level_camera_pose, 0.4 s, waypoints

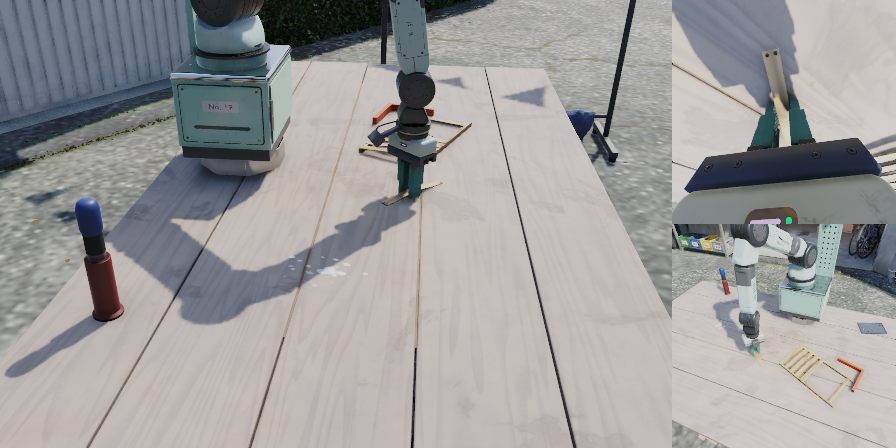R 154 622 1276, 0 100 0, -63 0 77, 19. Camera 634, 0 48 88, 100 0 0
R538656569500600500437500577019

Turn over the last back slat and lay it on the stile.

R539656569500600500437500577014
